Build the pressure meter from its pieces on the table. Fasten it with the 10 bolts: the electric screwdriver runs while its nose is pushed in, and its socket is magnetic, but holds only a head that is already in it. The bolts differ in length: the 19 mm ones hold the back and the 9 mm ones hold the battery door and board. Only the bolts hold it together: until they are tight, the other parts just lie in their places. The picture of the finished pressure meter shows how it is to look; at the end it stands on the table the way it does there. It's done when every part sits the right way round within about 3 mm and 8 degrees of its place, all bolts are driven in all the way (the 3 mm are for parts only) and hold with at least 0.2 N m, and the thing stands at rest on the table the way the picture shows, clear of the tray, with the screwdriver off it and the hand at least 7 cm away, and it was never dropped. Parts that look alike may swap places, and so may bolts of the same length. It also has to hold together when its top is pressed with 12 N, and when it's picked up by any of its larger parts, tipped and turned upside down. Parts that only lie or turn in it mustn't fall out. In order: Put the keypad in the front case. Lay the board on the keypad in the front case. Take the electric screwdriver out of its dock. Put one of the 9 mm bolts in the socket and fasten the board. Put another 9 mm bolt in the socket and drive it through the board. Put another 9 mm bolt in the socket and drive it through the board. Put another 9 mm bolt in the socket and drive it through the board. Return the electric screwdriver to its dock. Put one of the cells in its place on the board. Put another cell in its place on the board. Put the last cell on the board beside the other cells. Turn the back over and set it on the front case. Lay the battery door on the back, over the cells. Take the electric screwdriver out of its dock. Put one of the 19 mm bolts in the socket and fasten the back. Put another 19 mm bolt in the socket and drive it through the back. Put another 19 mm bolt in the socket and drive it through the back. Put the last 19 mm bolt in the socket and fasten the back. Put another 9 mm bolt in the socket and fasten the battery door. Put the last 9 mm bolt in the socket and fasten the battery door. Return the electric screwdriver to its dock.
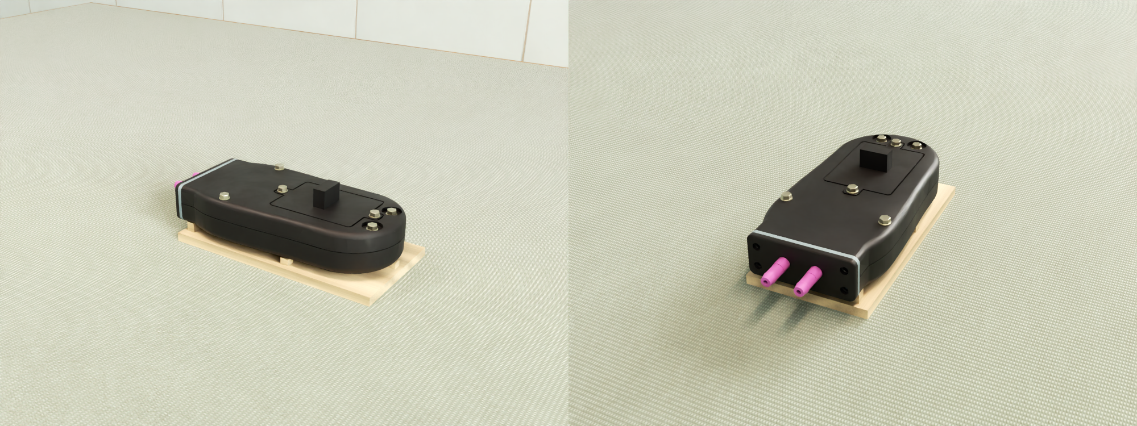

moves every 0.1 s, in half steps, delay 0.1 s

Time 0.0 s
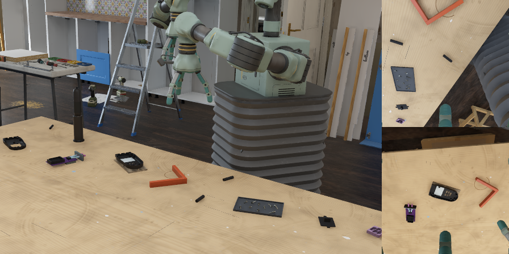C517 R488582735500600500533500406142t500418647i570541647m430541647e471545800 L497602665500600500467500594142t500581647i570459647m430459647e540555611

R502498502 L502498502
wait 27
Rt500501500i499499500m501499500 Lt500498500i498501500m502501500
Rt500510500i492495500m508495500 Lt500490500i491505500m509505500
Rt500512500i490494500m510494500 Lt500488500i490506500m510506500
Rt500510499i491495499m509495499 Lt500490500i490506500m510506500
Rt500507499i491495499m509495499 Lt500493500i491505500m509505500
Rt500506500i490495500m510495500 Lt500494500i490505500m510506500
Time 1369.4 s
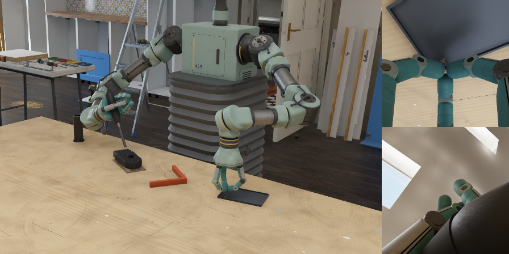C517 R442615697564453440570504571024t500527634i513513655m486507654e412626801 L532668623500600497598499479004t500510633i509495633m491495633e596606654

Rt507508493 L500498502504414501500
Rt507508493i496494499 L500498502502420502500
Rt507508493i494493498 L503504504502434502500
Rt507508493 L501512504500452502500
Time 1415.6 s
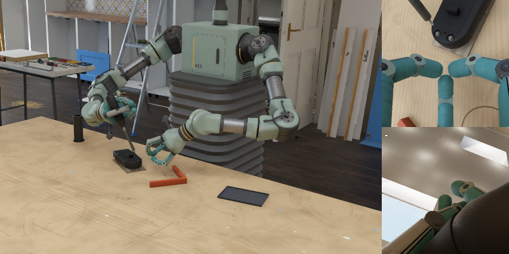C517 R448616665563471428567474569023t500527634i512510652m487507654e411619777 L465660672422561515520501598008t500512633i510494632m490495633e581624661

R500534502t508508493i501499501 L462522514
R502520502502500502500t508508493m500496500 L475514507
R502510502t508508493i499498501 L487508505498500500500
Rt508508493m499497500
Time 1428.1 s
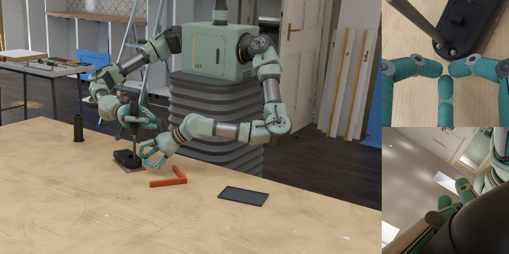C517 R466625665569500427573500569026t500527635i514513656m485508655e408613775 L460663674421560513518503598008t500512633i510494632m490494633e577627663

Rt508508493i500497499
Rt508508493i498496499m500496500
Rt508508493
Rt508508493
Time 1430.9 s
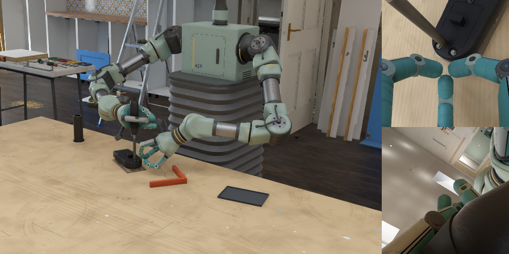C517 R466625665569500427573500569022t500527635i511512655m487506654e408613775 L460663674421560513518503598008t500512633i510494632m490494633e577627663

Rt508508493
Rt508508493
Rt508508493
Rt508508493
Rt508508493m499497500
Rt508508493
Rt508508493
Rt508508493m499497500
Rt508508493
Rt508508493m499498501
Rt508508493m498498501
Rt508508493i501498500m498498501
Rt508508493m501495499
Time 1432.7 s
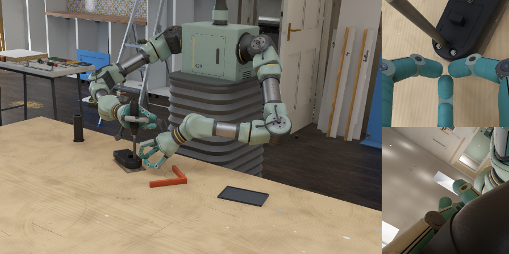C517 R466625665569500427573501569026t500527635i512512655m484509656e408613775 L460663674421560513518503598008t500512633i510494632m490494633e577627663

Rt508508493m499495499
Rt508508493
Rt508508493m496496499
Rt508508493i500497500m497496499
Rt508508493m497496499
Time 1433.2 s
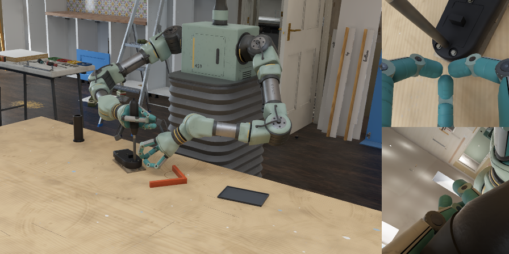C517 R466625665569500427573501569025t500527635i512512655m485509656e408613775 L460663674421560513518503598008t500512633i510494632m490495633e577627663

Rt508508493m503492497
Rt508508493i500498500m496496498
Rt508508493m496496498
Rt508508493
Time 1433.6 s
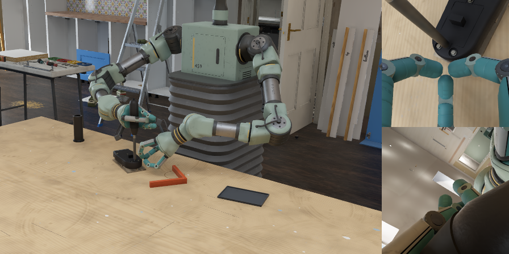C517 R466625665569500427573500569025t500527635i513513655m486508655e408613775 L460663674421560513518503598008t500512633i510494632m490495633e577627663

Rt508508493m495497499
Rt508508493m492500501
Rt508508493m491501501
Rt508508493i500496500m499498500
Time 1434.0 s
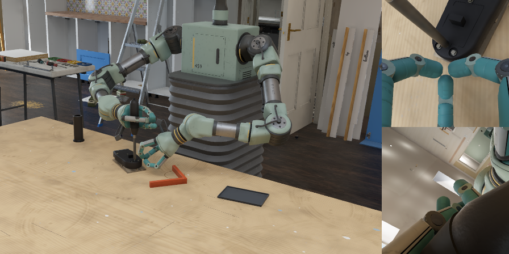C517 R466625665569500427573500569028t500527635i513513655m481508654e408613775 L460663674421560513518503598008t500512633i510494632m490494633e577627663

Rt508508493m502497500
Rt508508493m504496500
Rt508508493m503497500
Rt508508493m503497500
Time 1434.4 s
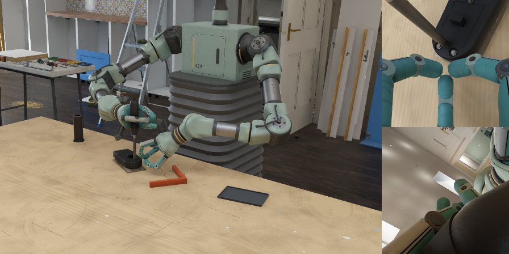C517 R466625665569500427573500569028t500527635i514513656m482508655e408613775 L460663674421560513518503598008t500512633i510494632m490494633e577627663

Rt508508493i500497500m503497500
Rt508508493
Rt508508493i501497500m503497499
Rt508508493i499496500m504496499
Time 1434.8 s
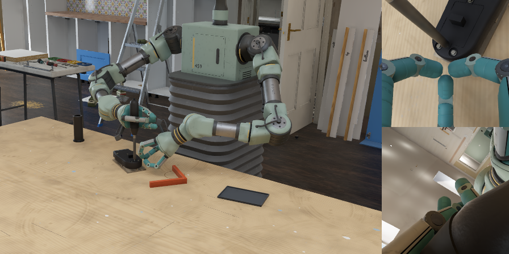C517 R466625665569500427573500569029t500527635i517515657m484509656e408613775 L460663674421560513518503598008t500512633i510494632m490494633e577627663

Rt508508493
Rt508508493m504496499
Rt508508493i496494499
Rt508508493
Rt508508493
Rt508508493m503495499
Rt508508493i497495498
Rt508508493
Rt508508493i499496499
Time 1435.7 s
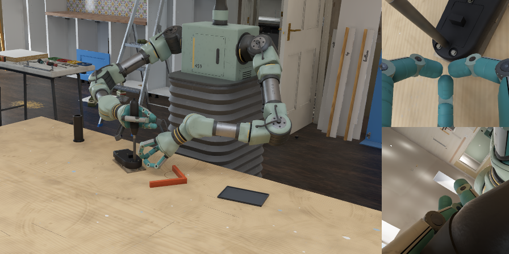C517 R466625665569500427573500569025t500527635i512512655m484509656e408613775 L460663674421560513518503598008t500512633i510494632m490495633e577627663

Rt508508493i500496499
Rt508508493i499496499m503494498
Rt508508493
Rt508508493i498496498
Rt508508493m503495499
Rt508508493m501496500
Rt508508493i501498500
Rt508508493i502499501
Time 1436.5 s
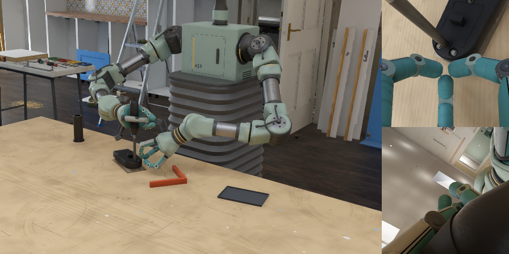C517 R466625665569500427573500569023t500527635i509510653m484508656e408613775 L460663674421560513518503598008t500512633i510494632m490495633e577627663

Rt508508493
Rt508508493i502499501m502495499
Rt508508493i501499501
Rt508508493
Rt508508493
Rt508508493i501499501
Rt508508493i502499501
Rt508508493
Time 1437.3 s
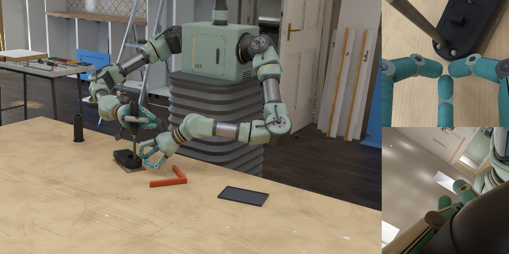C517 R466625665569500427573500569027t500527635i514514656m484508656e408613775 L460663674421560513518503598008t500512633i510494632m490494633e577627663

Rt508508493i503499500
Rt508508493
Rt508508493i501497500m503495498
Rt508508493i498496499
Rt508508493i497495499
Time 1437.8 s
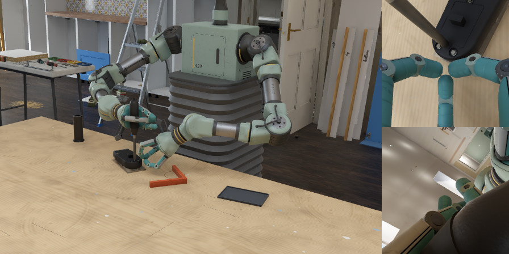C517 R466625665569500427573500569025t500527635i514514656m486507655e408613775 L460663674421560513518503598008t500512633i510494632m490494633e577627663

Rt508508493i497495499m502495499
Rt508508493m503495498
Rt508508493
Rt508508493m502495499
Rt508508493
Rt508508493
Rt508508493
Rt508508493m500496500
Rt508508493
Rt508508493m499497500
Rt508508493m499497500
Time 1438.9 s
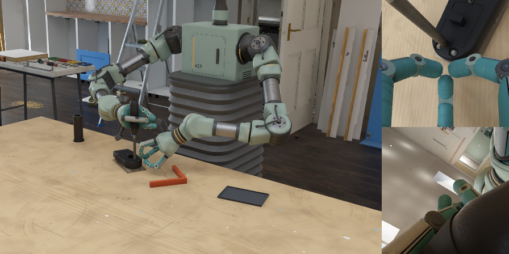C517 R466625665569500427573500569027t500527635i513513656m483509656e408613775 L460663674421560513518503598008t500512633i510494632m490495633e577627663

Rt508508493
Rt508508493
Rt508508493i500496500
Rt508508493m502495499
Rt508508493
Rt508508493i500496500
Rt508508493i499496499m502495499
Rt508508493i498495499
Rt508508493m503495499
Rt508508493
Rt508508493
Rt508508493
Rt508508493m502495499
Rt508508493i499497499
Rt508508493
Rt508508493
Rt508508493
Rt508508493
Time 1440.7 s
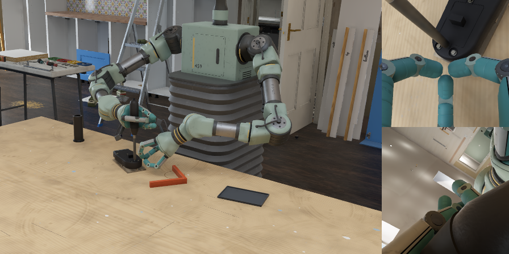C517 R466625665569500427573500569025t500527635i512511655m484508656e408613775 L460663674421560513518503598008t500512633i510494632m490494633e577627663

Rt508508493
Rt508508493m502495498
R502498502t508508493
R502500502t508508493m502495498
Rt508508493
R503500504t508508493
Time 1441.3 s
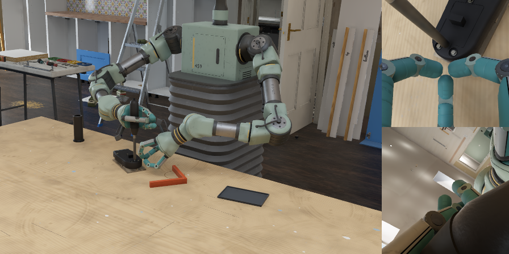C517 R466625665569500427573500569023t500527635i512512655m487507654e408613775 L460663674421560513518503598008t500512633i510494632m490494633e577627663

R503502504t508508493m500496500
Rt508508493
R500504502t508508493
Rt508508493
R500506502t508508493m502495499
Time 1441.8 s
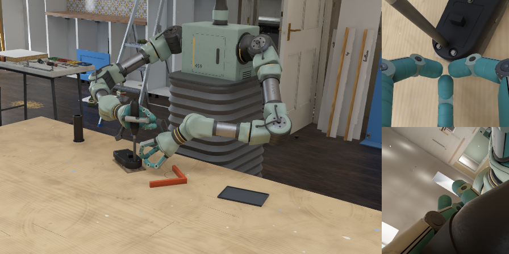C517 R466625665569500427573501569024t500527635i511512655m486507655e408613775 L460663674421560513518503598008t500512633i510494632m490495633e577627663

Rt508508493
R500506502t508508493
Rt508508493
R500506502t508508493m501496500
R500506502t508508493
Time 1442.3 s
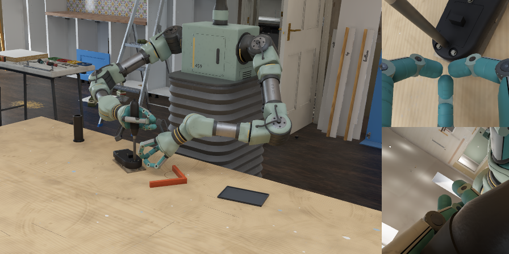C517 R466626665569501427573501569024t500527635i511512655m485507655e408613775 L460663674421560513518503598008t500512633i510494632m490494633e577627663

R500508502t508508493m501496500
R500510502t508508493m500497500
R500510502t508508493
R500512502t508508493m503494499
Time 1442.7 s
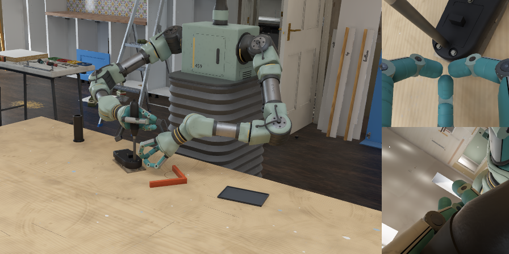C517 R466626665569501428572501569027t500527635i511512655m481510657e408613774 L460663674421560513518503598008t500512633i510494632m490494633e577627663

Rt508508493m504494498
R500512502t508508493i501497501m505494498
R500514502t508508493m502495499
R498514502t508508493i501497500m503495498
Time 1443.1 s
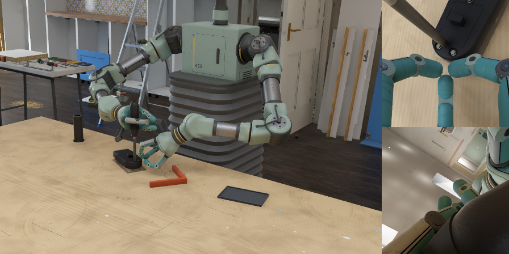C517 R466627664569501428572500569027t500527635i514514656m484508656e408613774 L460663674421560513518503598008t500512633i510494632m490495633e577627663

R499516504t508508493i501497500m504495498
R499516504t508508493i499496500
R499516504t508508493i499495499m503496498
R499518504t508508493i500495500m503496498
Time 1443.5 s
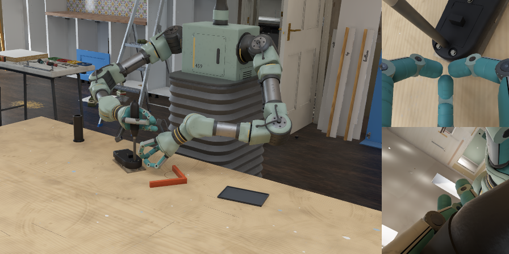C517 R466627664569502427573500569025t500527635i514514656m487506654e408613774 L460663674421560513518503598008t500512633i510494632m490494633e577627663

R498520502t508508493i503496500m503496498
Rt508508493i502496500
R498522502t508508493m501497500
R499524504t508508493i500494499
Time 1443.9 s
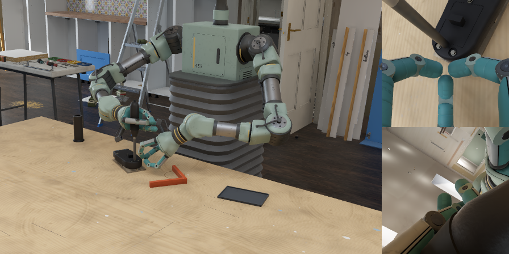C517 R466627664569503427573501569024t500527635i514514656m488505653e408613774 L460663674421560513518503598008t500512633i510494632m490494633e577627663

R499526504t508508493i500494499
Rt508508493i500494499m501498500
R499526504t508508493m501498500
R499528504t508508493i501495500m500498500
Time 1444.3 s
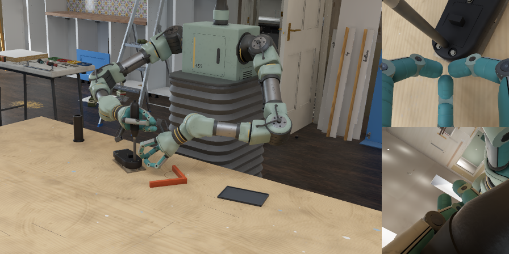C517 R466627664569504427573501569023t500527635i511512655m487507655e408612774 L460663674421560513518503598008t500512633i510494632m490494633e577627663

Rt508508493i501495500m499499501
Rt508508493m499499501
Rt508508493i502496500
Rt508508493m500498500
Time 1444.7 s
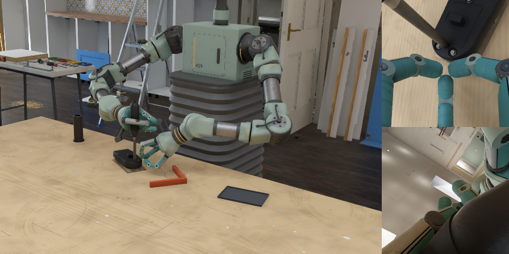C517 R466628664569504427573501569027t500527635i511512655m482510657e408612773 L460663674421560513518503598008t500512633i510494632m490494633e577627663

Rt508508493i503496500m503496499
Rt508508493
Rt508508493m502496499
Rt508508493
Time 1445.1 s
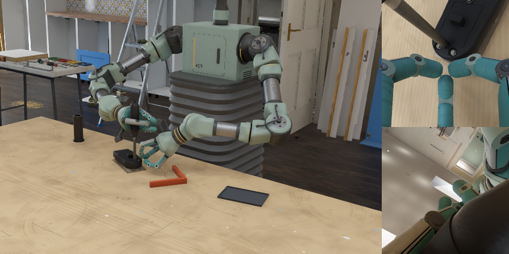C517 R466628664569504427573501569026t500527635i512512655m483509656e408612773 L460663674421560513518503598008t500512633i510494632m490495633e577627663

Rt508508493i502495500m501497499
Rt508508493m503496499
Rt508508493m503496498
Rt508508493m503496499
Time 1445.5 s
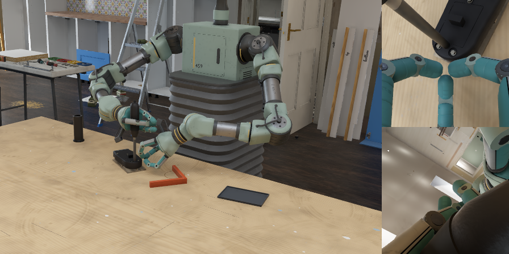C517 R466628664569504427573501569024t500527635i512512655m486508655e408612774 L460663674421560513518503598008t500512633i510494632m490495633e577627663

Rt508508493
Rt508508493m502496499
Rt508508493m501497499
Rt508508493
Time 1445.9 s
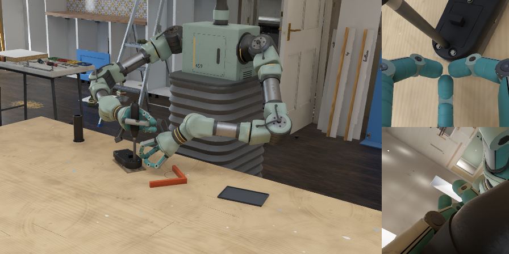C517 R466628664569504428572501569023t500527635i512512655m487507655e408612774 L460663674421560513518503598008t500512633i510494632m490495633e577627663

Rt508508493i503495501m501497500
Rt508508493m500498500
Rt508508493i502495500
Rt508508493i503495500m500497500
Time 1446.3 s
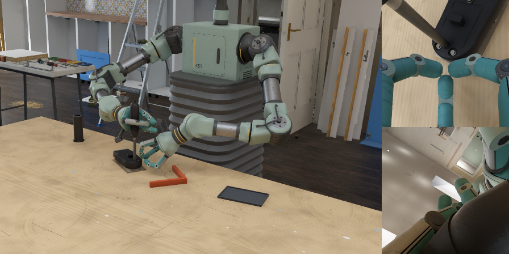C517 R466628664569504427573500569026t500527635i515514656m486508655e408612774 L460663674421560513518503598008t500512633i510494632m490494633e577627663

Rt508508493i499493499
Rt508508493
Rt508508493i501494500m500497499
Rt508508492i500493499m502496499
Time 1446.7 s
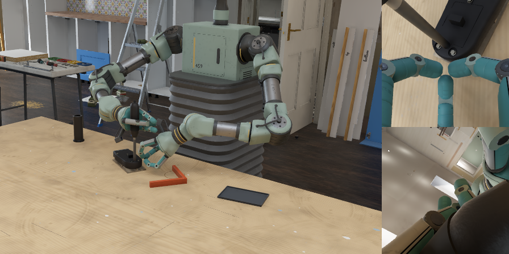C517 R466628664569504427573500569027t500527635i514513656m484508656e408612774 L460663674421560513518503598008t500512633i510494632m490495633e577627663

Rt508509492i502495500m501497499
Rt508508493i500494499m502497499
Rt508508494i502495499
Rt508508493i501494499
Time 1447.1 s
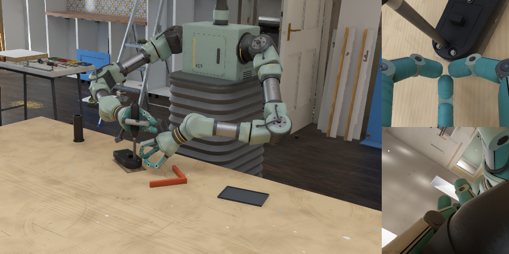C517 R466628664569504427573500569025t500526636i513513656m485507655e408612774 L460663674421560513518503598008t500512633i510494632m490494633e577627663

Rt508509492
R494514509492500491500t508510491i501493498
R489502514487500486500t508508493i503494499e518542519
R480496524480500480500t508508493i503495499
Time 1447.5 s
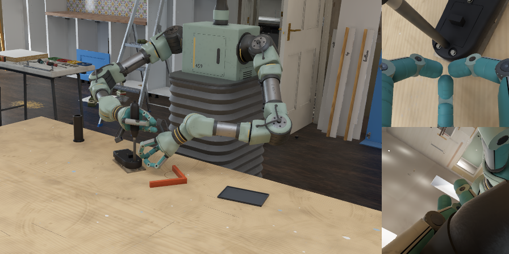C517 R465628665569501427573500569024t500527635i512511655m486508655e408613774 L460663674421560513518503598008t500512633i510494632m490494633e577627663

R472492534475500474500t508508493i503496498m500498500
R463490542470500469500t508508493
R460490547467500468500t508508493i504498500
R458490547467500468500t508508493i502498501m500497500
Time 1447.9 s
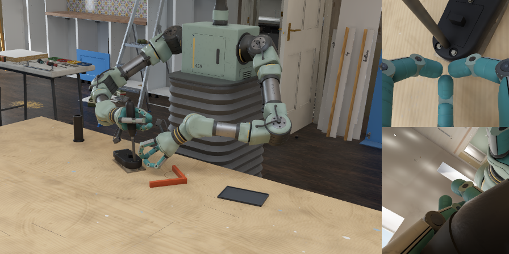C517 R460624670568482429572500569025t500527634i514510654m485509655e411621780 L460663674421560513518503598008t500512633i510494632m490495633e577627663

R458490547469502467500t508508493i507502502
R458492547469502467500t508508493i505501501
R458496547470502469500t508508493i504501501
R465496541474500472500t508508493i496496500m500496499
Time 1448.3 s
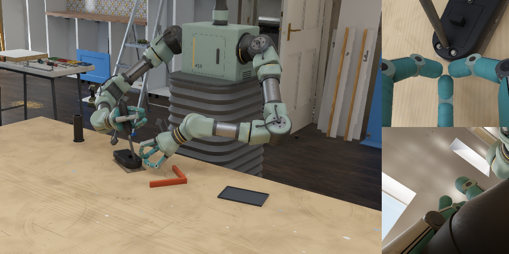C517 R454622676564464432573500569029t500527634i518513655m484509656e417629785 L460663674421560513518503598008t500512633i510494632m490494633e577627663

R474496534479500478500t508508493i495496500
R484492522t508508493i494496499m500495499
R492488514t508508493i497497499
R496480509t508508493i496496499
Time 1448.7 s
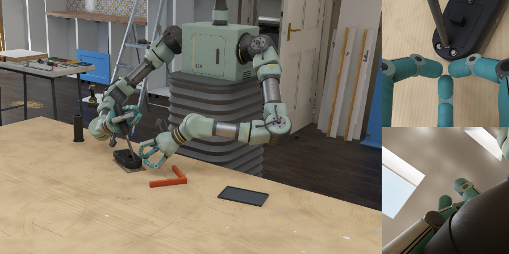C517 R450622680560452436573499569025t500527634i513512655m485508655e420633787 L460663674421560513518503598008t500512633i510494632m490494633e577627663

R498474509t508508493
R494466509500500498500t508508493
R494462509t508508493e484482503
R493466507t508508493
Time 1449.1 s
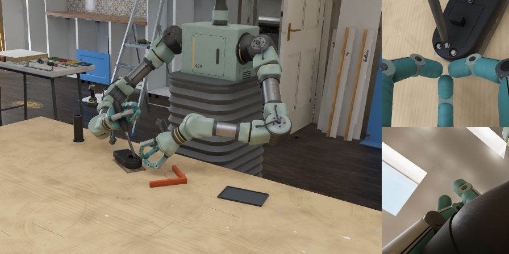C517 R450618681560451436573499569025t500527634i512512655m485508655e419632788 L460663674421560513518503598008t500512633i510494632m490494633e577627663

Rt508508493
Rt508508493
Rt508508493
Rt508508493
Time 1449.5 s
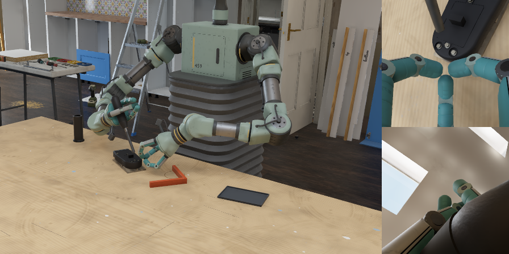C517 R449615682560451436573499569025t500527634i512512655m485508655e417631789 L460663674421560513518503598008t500512633i510494632m490495633e577627663

Rt508508493m500497500
R502496502500500502500t508508493i498497500
Rt508508493
Rt508508493
Rt508508493i498496499
Rt508508493i497495499
Rt508508493
Rt508508493
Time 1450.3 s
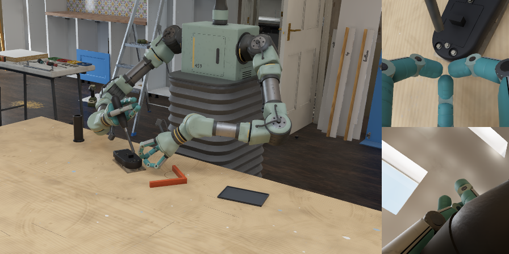C517 R449615682560451436573499569025t500527634i511512655m484508656e417631789 L460663674421560513518503598008t500512633i510494632m490494633e577627663

Rt508508493i499495499
Rt508508493
Rt508508493i498495499
Rt508508493i497494498
Rt508508493
Rt508508493
Rt508508493
Rt508508493
Rt508508493i500497500m501496499
Rt508508493i501497501
Rt508508493
Rt508508493i499496500
Rt508508493i499496499
Rt508508493
Rt508508493m499497500
Rt508508493
Rt508508493
Rt508508493
Rt508508493
Rt508508493m500497500
Rt508508493
Rt508508493
Rt508508493
Rt508508493
Rt508508493
Rt508508493i500497500
Rt508508493
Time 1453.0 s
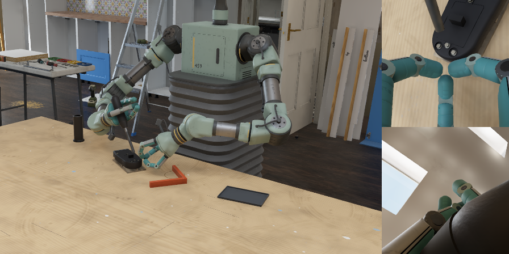C517 R449615682560451436573499569025t500527634i513512655m486507655e417631789 L460663674421560513518503598008t500512633i510494632m490494633e577627663

Rt508508493m501495499
Rt508508493
Rt508508493
Rt508508493
Rt508508493m500496499
Rt508508493
Rt508508493
Rt508508493
Rt508508493
Rt508508493m500496499
Rt508508493
Rt508508493m499497500
Rt508508493
Rt508508493
Rt508508493
Rt508508493
Rt508508493
Rt508508493
Rt508508493
Rt508508493
Rt508508493
Rt508508493
Rt508508493
Rt508508493m499497500
Rt508508493
Rt508508493i498496500
Rt508508493
Rt508508493
Rt508508493i496495499
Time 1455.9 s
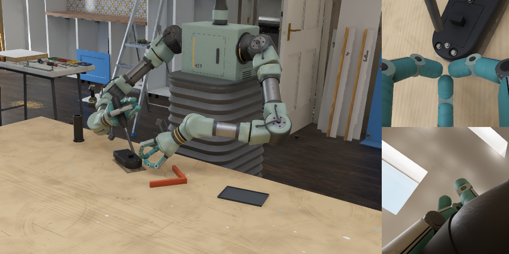C517 R449615682560451436573499569025t500527634i512513656m484508655e417631789 L460663674421560513518503598008t500512633i510494632m490494633e577627663

Rt508508493i495494498
Rt508508493i494493498
Rt508508493
Rt508508493i500496500
Rt508508493
Rt508508493i500496500m501496500
Rt508508493
Rt508508493
Rt508508493m504495499
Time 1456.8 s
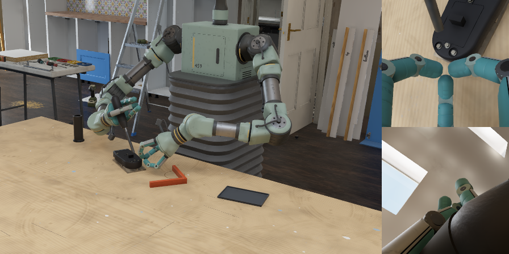C517 R449615682560451436573499569028t500527635i515514656m483509656e417631789 L460663674421560513518503598008t500512633i510494632m490494633e577627663

Rt508508493m505493498
Rt508508493i497494498m505493498
Rt508508493
Rt508508493i497493498m501495499
Rt508508493i498494498m499496500
Rt508508493i500495498
